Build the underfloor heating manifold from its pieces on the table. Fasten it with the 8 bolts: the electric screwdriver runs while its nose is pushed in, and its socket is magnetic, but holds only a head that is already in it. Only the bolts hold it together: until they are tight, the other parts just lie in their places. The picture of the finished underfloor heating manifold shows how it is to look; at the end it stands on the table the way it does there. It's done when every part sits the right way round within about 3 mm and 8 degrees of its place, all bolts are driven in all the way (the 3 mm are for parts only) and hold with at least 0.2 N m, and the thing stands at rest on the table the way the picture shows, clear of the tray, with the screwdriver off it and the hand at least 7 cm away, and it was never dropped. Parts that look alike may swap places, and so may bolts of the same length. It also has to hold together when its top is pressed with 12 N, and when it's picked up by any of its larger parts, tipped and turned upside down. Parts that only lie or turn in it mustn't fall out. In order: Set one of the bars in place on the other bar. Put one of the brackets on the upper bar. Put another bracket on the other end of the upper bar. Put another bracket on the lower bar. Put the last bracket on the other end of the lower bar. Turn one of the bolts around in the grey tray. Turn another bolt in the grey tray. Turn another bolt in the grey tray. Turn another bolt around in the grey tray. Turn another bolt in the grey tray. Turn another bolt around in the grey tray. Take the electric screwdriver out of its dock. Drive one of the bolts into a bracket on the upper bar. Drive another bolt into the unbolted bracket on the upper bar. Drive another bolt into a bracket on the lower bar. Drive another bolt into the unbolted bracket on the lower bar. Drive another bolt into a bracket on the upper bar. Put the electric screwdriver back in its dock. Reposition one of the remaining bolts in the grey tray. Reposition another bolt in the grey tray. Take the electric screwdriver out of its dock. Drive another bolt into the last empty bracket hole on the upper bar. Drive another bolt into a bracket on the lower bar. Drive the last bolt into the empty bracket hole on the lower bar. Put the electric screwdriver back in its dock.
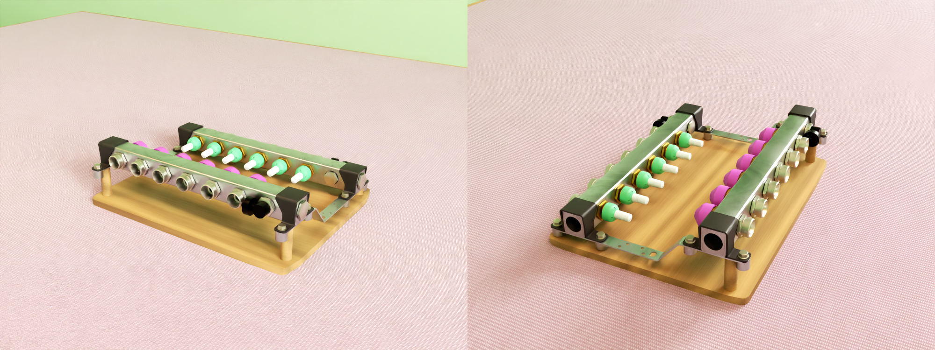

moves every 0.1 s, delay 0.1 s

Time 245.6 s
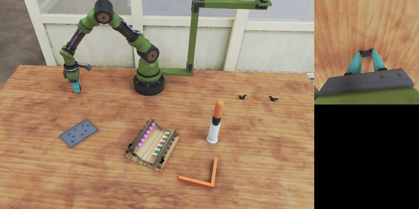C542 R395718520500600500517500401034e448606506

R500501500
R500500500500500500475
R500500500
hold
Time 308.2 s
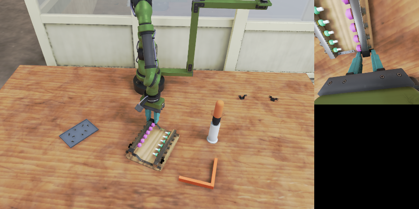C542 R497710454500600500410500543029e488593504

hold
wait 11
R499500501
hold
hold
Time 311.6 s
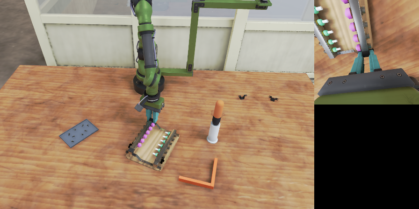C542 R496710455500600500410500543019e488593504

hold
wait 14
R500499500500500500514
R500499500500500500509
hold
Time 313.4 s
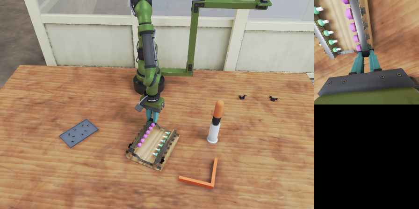C542 R496709455500600500410500543028e488593504

hold
hold
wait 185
R501495501
R502488501500500499500
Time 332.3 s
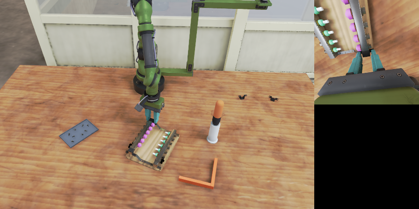C542 R497708455500600500410500543028e488593505

R509479502499500498500
R518474504499500497505
R532476508499501495500
R545483512499501493500
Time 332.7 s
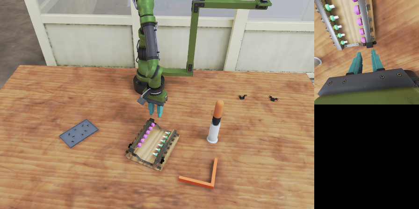C542 R507698457506600498410506544034e490590514

R551488515500501492500
R553491515501501492500
R555494513502501492500
R555496512502501491500
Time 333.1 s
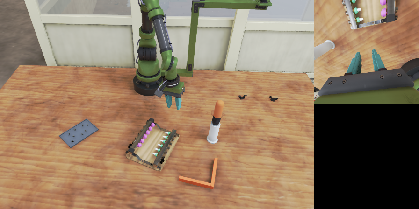C542 R527695463516599499412514545033e493589518

R555497513503501491500
R556498515504501491500
R556498516504501491500
R556499517505501492500
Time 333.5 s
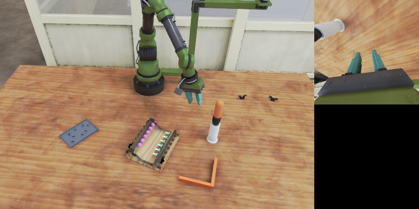C542 R554694470529596504415524548033e495590514

R555501517506501492500
R554503517507501492500
R554504517508500493500
R554504517508500494500
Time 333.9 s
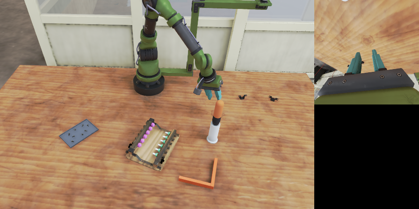C542 R577695478538591515418526551033e501594503

R553504517508500494500
R551504517509500494500
R551504517510500495500
R552504518510500496500
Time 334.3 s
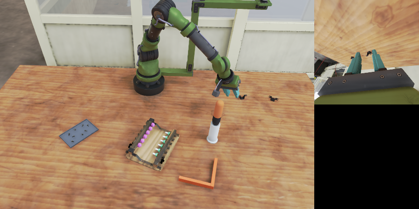C542 R599696485545585527420525555033e511602492

R553505518511499497500e535526483
R552507517511499498500
R552509517511499498500
R553511517512499499500
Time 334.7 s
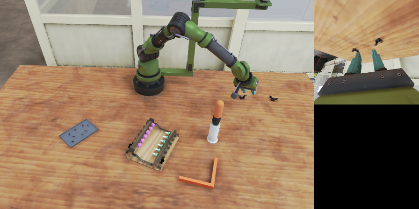C542 R619698492546579540420518557033e527614485

R553513517512498500500
R551514516512498500500
R548516515511498501500
R544519513510498502500
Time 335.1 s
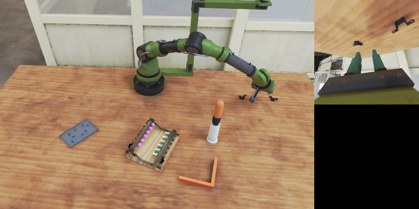C542 R641704500544571555417507556033e545635485

R535520510508499502500
R525520506506499501500
R514516503503500500500
R506512500
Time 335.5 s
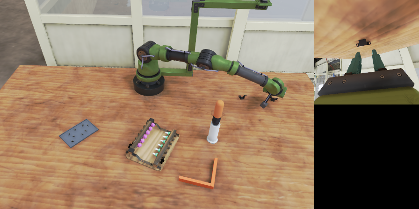C542 R652712504541567562416500555033e557655491

R502505499
R500502499500500500500
R500501499
hold
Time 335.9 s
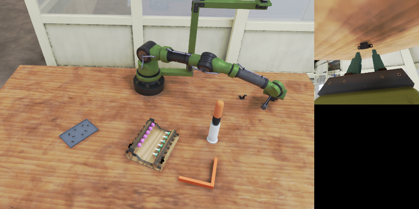C542 R652713503541567562416500555033e557657491

hold
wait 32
R500501500
R500503500
R500505500
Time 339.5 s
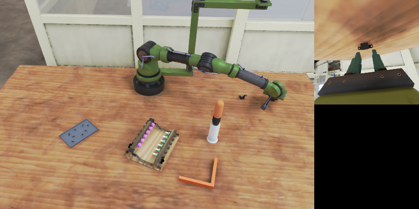C542 R652713503541567562416500555033e557657491

R501507499
R501508499
R500507499
R500504500
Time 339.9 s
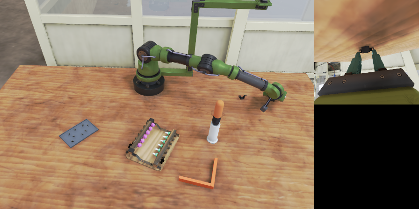C542 R653716503541567562416500555033e558660491

R500503500
R500502500500500500476
hold
hold
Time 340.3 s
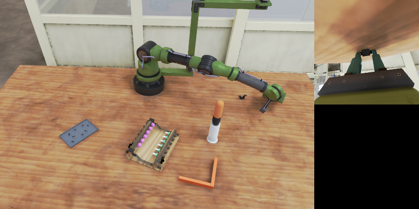C542 R653717503541567562416500555033e558660491

hold
hold
hold
hold
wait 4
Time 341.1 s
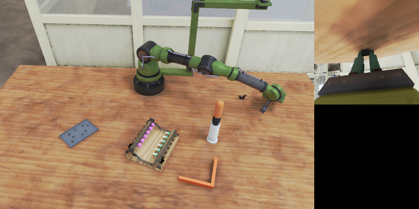C542 R653717503541567562416500555020e558660491

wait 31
R500497500
R499492500
R496483498499500500500
R490475495497501499500
R480474491493501498500
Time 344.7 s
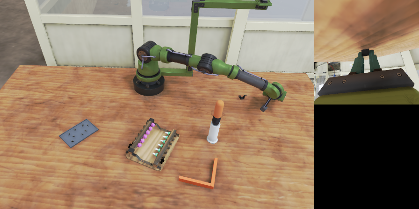C542 R652712502541567561417501555020e555652489

R469478486490502498500
R462483483488503498500
R457489481486502499500
R454492479485502500500
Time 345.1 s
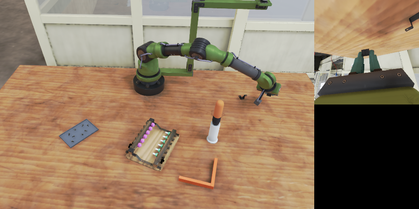C542 R638703496546574548419513558020e540628484

R452493478484502501500e465455510
R451494477484502502500
R451497476485502503500
R452498476485501504500
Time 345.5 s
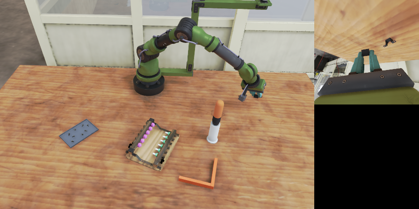C542 R618700486547584528421526556020e525610488

R451497476485501505500
R450496477486501505500
R451496478486501506500
R453497479486501508500
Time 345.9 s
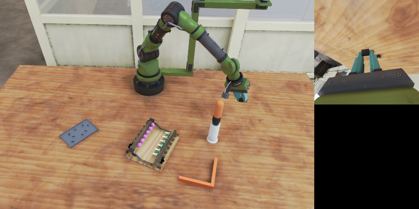C542 R596699476542590508421533551020e513599497

R453498478487501509500
R451499477488501509500
R449500476489501510500
R449501476489501511500
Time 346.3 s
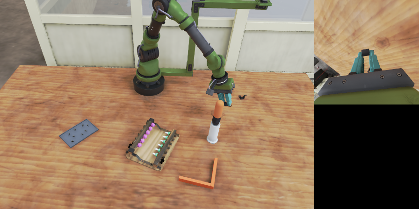C542 R576698467531594490418532546020e507594506

R450502476490501512500
R451502477491500513500
R450504476492500513500
R449506475493501514500
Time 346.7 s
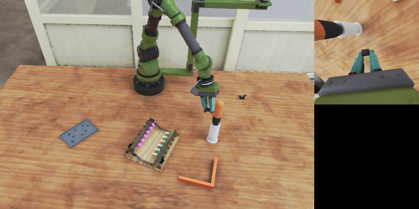C542 R554699457515596476413524543020e503592511

R448507476494501514500
R451508478494501514500
R455509481496501513500
R463510484497501512500e508504492
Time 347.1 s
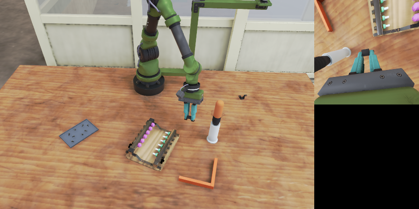C542 R531702446494594467410509542020e503592509

R471514488498501509500
R481515492499500506500
R490513497499500503500
R496508500
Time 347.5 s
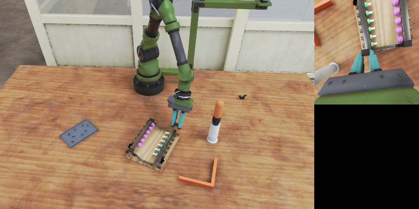C542 R521707442484593466410501543020e507594505

R500503501500500501500
hold
R501500500
hold
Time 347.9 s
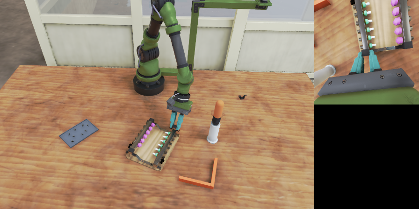C542 R521709442483592465410500543020e508595504

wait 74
R500501500
R500502500
R500503500
R499504500500500499500
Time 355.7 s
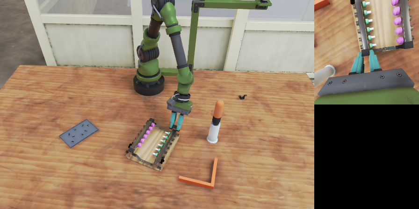C542 R521710442483592465410500543020e508595504

R499505500
R499505499
R500505500
R501505500
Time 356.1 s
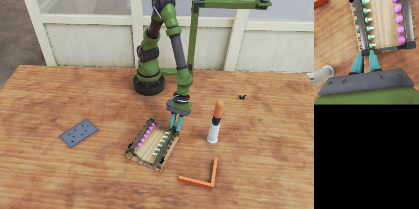C542 R521712442484592465410501543020e509596503

R500505500
R500505500
R500505500
R500504500
